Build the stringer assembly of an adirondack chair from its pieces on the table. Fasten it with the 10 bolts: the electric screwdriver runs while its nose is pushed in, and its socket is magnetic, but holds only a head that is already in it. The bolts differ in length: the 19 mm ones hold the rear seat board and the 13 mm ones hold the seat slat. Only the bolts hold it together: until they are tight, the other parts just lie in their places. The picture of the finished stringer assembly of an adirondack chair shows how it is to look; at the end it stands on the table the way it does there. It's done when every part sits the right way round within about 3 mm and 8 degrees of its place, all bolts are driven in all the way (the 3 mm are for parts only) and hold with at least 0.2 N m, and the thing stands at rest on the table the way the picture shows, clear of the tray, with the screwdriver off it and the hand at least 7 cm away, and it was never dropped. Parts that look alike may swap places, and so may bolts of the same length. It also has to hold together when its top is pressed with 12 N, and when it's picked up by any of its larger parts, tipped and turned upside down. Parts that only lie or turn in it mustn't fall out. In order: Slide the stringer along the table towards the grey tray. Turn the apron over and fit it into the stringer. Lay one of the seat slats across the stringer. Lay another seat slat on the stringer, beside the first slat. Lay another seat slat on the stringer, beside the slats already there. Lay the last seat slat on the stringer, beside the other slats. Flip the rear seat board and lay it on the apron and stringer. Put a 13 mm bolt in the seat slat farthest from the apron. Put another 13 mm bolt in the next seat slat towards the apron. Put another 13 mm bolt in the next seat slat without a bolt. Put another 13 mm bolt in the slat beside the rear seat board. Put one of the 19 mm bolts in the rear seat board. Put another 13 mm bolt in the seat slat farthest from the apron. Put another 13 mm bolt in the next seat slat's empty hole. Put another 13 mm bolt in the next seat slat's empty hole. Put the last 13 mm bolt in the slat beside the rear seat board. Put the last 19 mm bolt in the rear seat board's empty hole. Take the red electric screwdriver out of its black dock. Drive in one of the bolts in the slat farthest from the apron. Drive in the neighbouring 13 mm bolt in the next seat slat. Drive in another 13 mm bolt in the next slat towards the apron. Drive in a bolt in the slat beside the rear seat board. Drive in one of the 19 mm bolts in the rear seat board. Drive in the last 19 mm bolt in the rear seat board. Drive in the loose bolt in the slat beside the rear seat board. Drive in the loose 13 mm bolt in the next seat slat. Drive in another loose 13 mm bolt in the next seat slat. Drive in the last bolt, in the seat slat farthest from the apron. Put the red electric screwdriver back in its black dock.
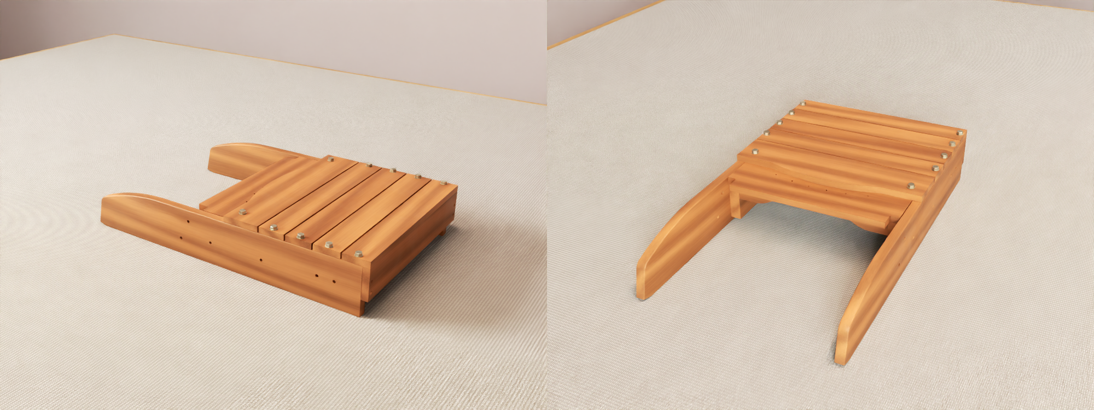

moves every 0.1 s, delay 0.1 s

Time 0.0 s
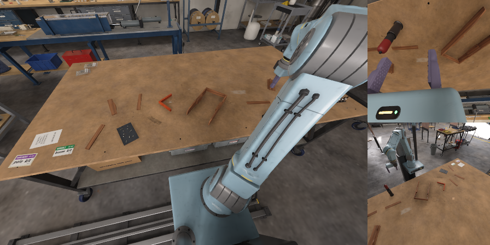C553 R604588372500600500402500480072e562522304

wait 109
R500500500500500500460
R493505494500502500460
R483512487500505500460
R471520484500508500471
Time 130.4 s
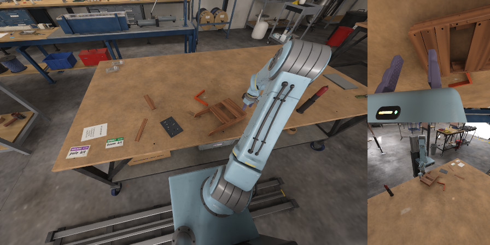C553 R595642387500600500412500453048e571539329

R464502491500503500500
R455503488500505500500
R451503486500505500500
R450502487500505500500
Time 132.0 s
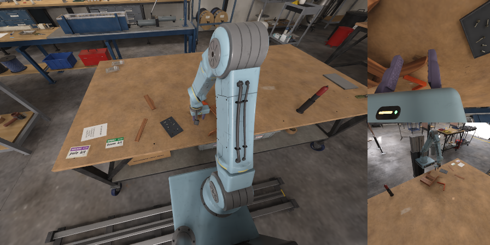C553 R513645367501600500402501480048e527528321

R449502487500505501500
R450504489500505500500
R450504488500505500500
R450502488500505500500
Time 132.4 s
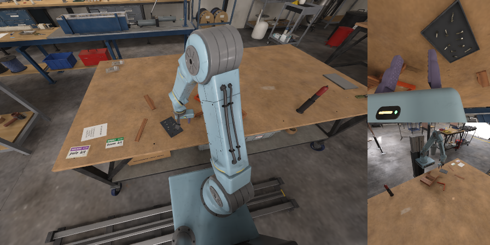C553 R493646362500600500401500487048e514529319

R449501488500505500500
R449501488500505500500
R448502488500505501500
R448502488500505501500
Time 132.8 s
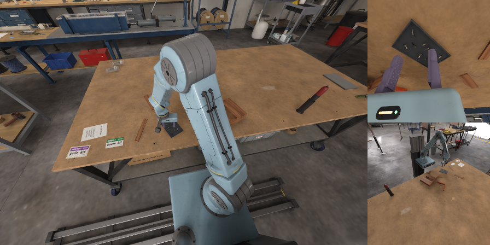C553 R468647356501600500400501496048e501532315

R449502489500505500500
R449502488500505500500
R449502487500505500500
R449502487500505501500
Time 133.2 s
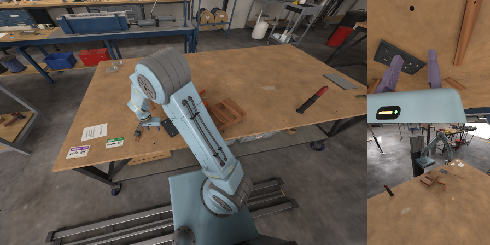C553 R446648350501600500400501504048e488537312

R450504487500504501500
R452507489500504500500
R463511492500504500500
R483515496
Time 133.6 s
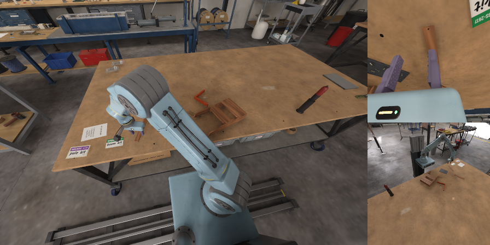C553 R425650345501600500401501510048e475545308

R496513500
R500507500
hold
hold
